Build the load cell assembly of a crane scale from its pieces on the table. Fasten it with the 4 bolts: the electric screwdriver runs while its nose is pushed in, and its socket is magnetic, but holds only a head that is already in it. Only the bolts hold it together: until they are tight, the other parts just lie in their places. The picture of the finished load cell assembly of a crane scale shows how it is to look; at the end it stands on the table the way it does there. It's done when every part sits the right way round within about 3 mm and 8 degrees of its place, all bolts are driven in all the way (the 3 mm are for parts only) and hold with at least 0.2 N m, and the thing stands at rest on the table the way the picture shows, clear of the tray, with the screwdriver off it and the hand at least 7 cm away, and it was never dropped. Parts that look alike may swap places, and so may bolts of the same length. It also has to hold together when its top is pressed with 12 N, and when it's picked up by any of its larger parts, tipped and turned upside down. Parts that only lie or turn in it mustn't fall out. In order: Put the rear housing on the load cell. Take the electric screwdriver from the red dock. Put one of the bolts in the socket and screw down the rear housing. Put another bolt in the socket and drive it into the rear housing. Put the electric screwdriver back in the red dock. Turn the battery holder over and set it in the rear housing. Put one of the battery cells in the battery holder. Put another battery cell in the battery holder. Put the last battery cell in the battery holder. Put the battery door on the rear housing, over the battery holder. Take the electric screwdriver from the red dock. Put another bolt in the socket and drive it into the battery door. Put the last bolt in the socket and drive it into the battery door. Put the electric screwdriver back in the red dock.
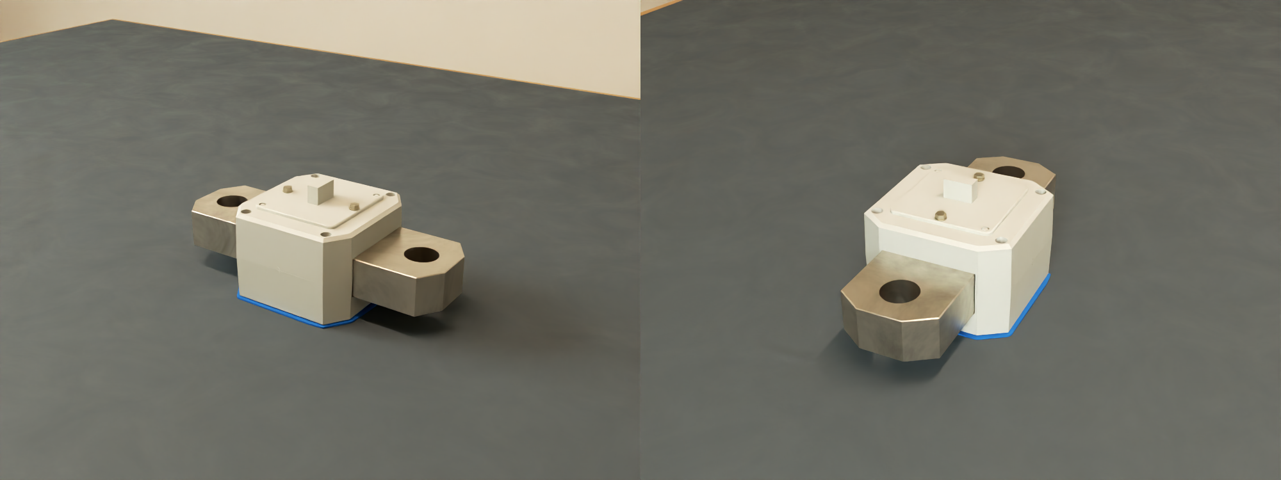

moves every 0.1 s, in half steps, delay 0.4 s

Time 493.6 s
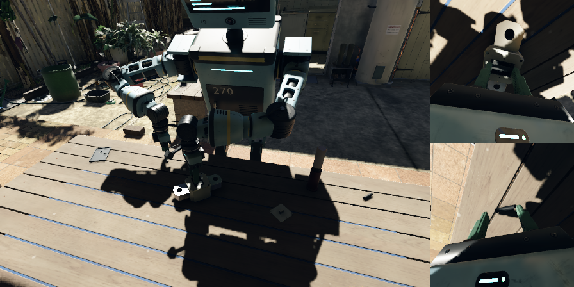C534 R434666483501600500542499409060e378589532 L474655426502600496462505592044e550597432

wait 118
L501504498
L501508496498500501500
L501510496
L499508498
L500506500
hold
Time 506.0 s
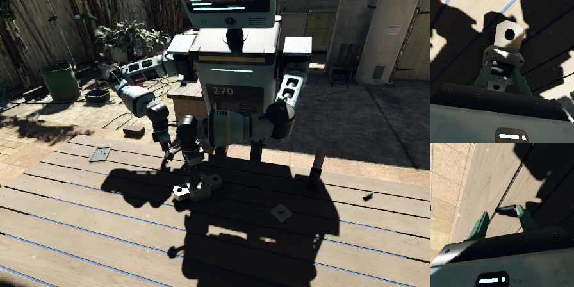C534 R434666483501600499542499409060e378589532 L474655426502600495462505592044e550598432

L499502502
L499502502
L499502502
L501504502502500501500
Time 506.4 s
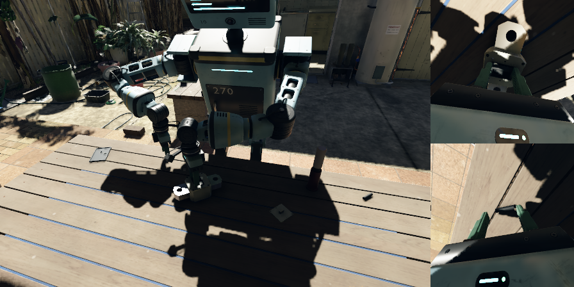C534 R434666483501600500542499409060e378589532 L474657425502600495462505592044e550598433

L501506502
L501508502505500503500
L501510502
L501506498505498503500
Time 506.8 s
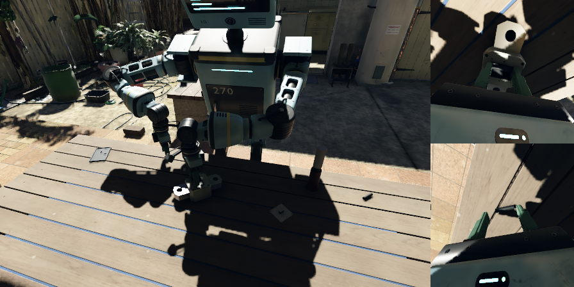C534 R434666483501600499542499409060e378589532 L473657426502600495462506592044e550599433

L501502498505500503500
hold
hold
hold
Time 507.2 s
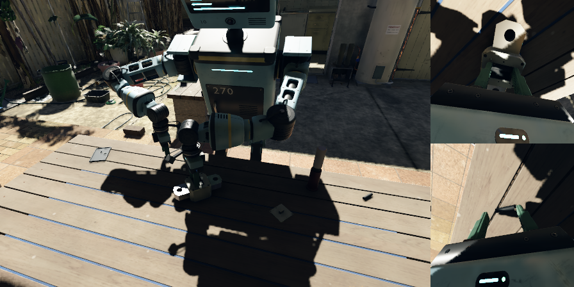C534 R434667483501600500542499409060e378589532 L473659426500600497462502592044e550600433

hold
hold
hold
hold
